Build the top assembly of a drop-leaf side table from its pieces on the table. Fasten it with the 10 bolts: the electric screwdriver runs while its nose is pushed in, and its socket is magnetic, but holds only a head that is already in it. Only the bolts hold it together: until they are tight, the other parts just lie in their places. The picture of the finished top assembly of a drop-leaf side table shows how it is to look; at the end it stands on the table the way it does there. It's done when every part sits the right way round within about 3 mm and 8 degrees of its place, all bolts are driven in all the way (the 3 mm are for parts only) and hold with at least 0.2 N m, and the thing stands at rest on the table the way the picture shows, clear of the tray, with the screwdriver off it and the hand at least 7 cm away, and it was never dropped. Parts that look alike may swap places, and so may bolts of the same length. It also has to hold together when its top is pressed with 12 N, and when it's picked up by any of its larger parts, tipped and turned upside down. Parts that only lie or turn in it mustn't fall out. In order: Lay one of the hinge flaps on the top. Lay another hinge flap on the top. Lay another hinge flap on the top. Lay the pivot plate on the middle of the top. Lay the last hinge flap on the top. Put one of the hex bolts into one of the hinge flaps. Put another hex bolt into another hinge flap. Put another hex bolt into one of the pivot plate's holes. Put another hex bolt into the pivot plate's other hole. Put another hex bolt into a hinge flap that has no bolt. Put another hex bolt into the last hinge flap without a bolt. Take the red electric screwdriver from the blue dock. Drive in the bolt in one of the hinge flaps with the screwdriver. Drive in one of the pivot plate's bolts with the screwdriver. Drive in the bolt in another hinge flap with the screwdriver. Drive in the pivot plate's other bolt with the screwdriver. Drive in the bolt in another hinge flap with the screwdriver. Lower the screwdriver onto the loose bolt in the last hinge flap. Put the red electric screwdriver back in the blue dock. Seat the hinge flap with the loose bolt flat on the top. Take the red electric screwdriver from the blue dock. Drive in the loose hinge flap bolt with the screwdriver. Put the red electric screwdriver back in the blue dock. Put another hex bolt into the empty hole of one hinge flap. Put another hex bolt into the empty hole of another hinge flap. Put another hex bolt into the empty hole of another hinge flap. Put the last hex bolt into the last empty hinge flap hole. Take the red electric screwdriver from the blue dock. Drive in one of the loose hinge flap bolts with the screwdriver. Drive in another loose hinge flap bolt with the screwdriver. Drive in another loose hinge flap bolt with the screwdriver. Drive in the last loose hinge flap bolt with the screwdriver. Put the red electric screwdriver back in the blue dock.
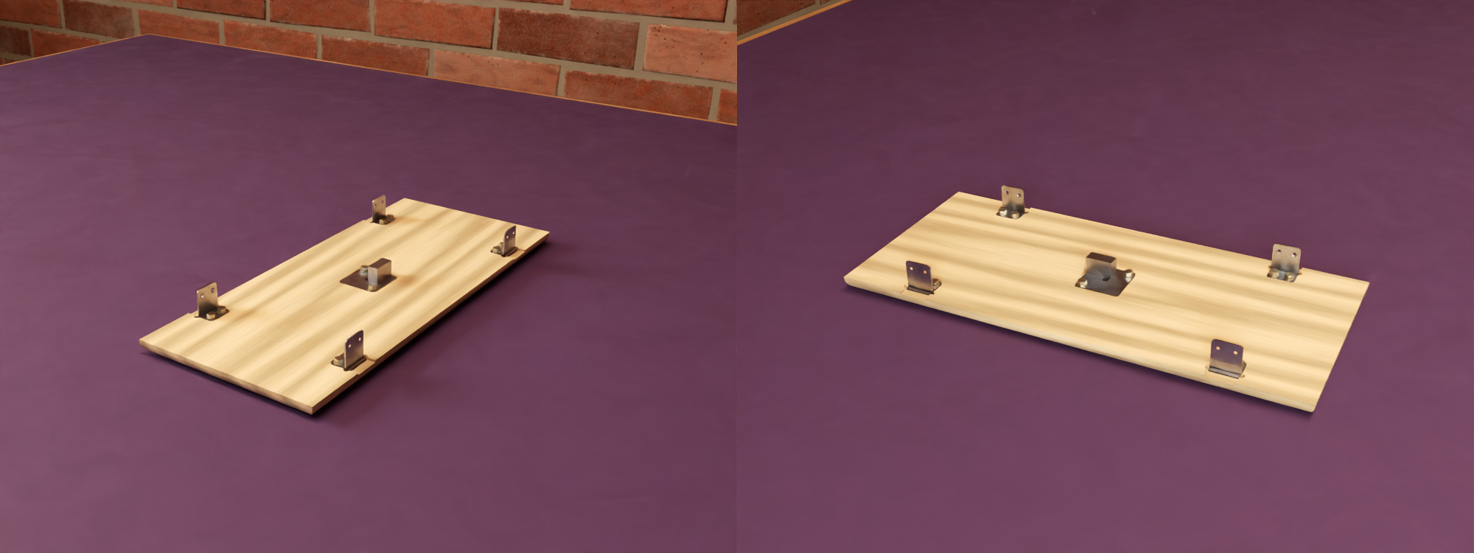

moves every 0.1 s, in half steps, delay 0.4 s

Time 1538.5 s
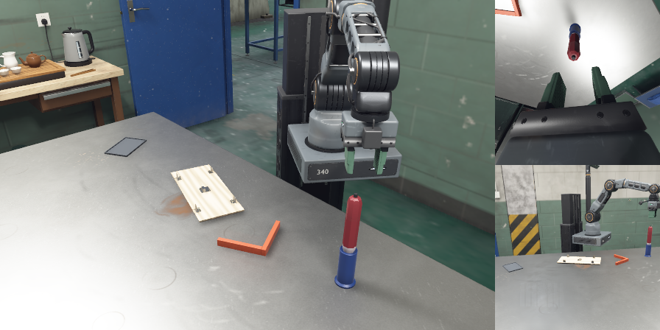C526 R556596446500600500600500495046e561535530

R502500500
hold
hold
hold
hold
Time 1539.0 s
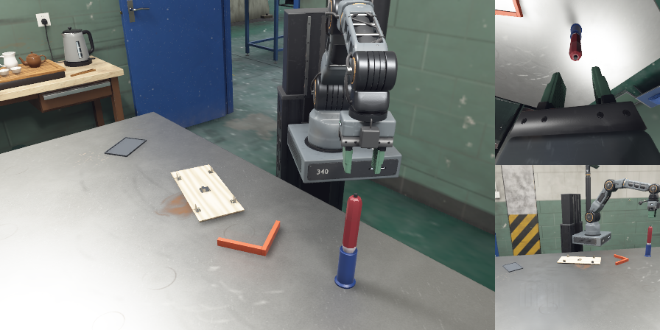C526 R555596446500600500600500494046e561535530

B500500500
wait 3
E497500
E481500
E452500
E418500
E387500
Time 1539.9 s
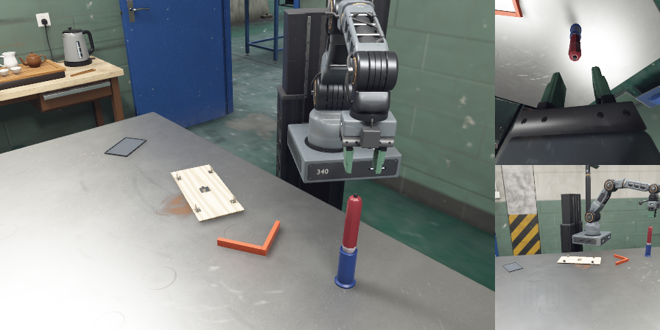C526 R556596446500600500600500494046e561535530

E368500
E361500
E369500
E390500
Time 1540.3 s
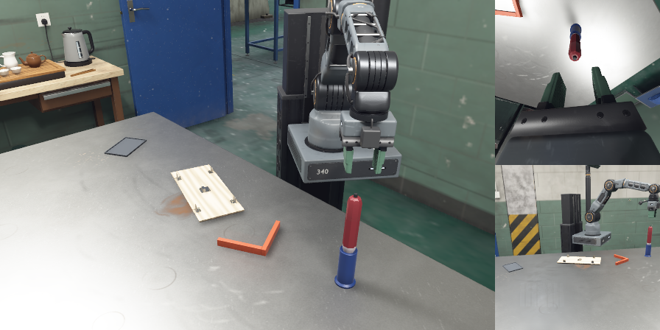C526 R556596446500600500600500494046e561535530

E422500
hold
hold
hold
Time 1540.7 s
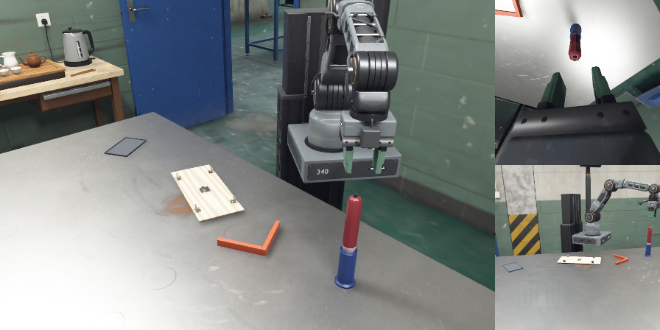C526 R556596446500600500600500494046e561535530

hold
hold
hold
hold
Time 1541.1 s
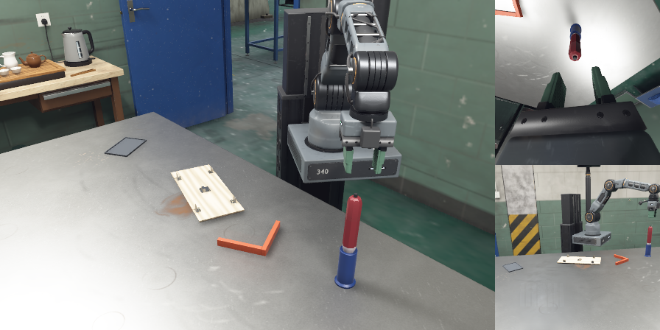C526 R556596446500600500600500494046e561535530

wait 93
R500502500
R500508500
R500520503500498500500
R499534504500494500500
R495544506500494500500
R495550506500494500500
R498552506500494500500
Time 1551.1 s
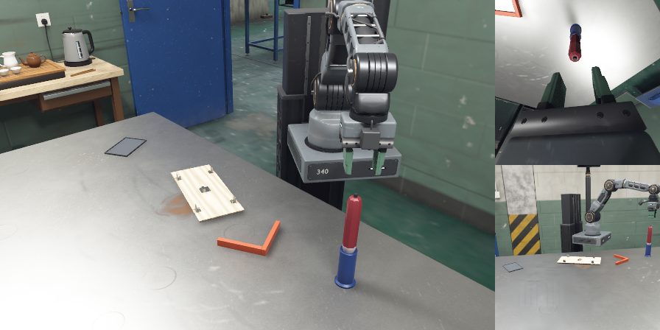C526 R556597446500600500600500494046e561535530

R500552503
R500550500
R498550499
R497548500
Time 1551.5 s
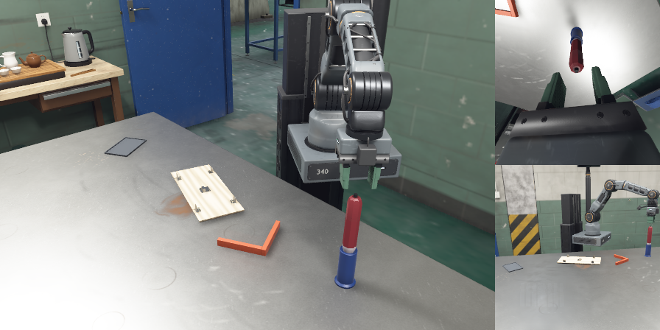C526 R555609448500600500600500499046e560536529

R497542500
R500534500
R501526498
R501516498
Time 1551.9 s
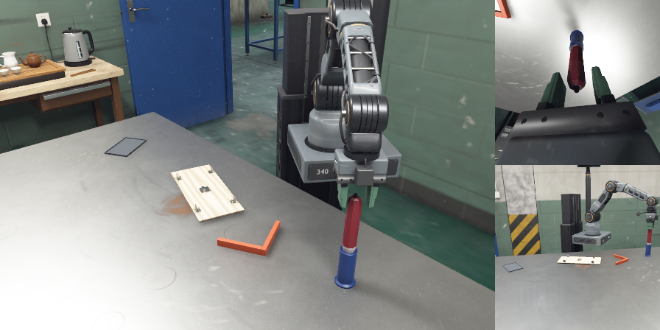C526 R555618448500600500600500500046e560538527

R500506500
hold
R500500500
R500500500500500500460
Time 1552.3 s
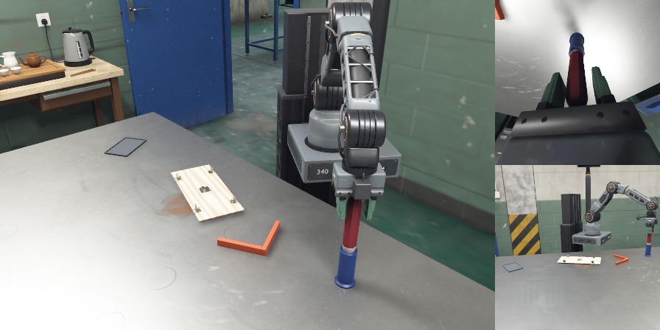C526 R555626447500600500600500500046e560540524

R500500500500500500460
R500500500500500500460
R500500500500500500460
R500500500500500500467
hold
R503498500
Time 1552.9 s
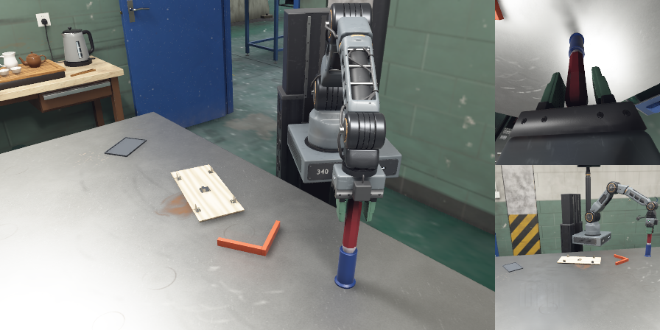C526 R555626447500600500600500500042e560540524

hold
hold
hold
hold
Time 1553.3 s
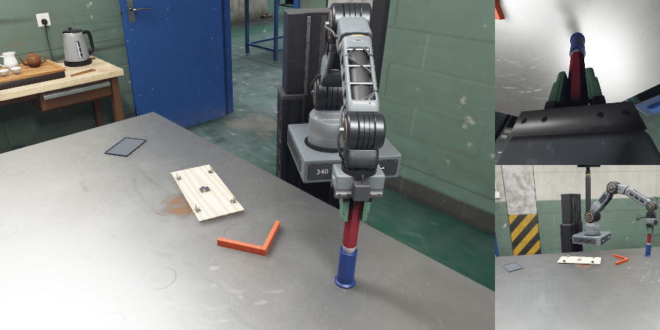C526 R554626447500600500600500500029e560540524

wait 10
R503494500
R500484500
R502464501
R502442501
R503426503
R503418500
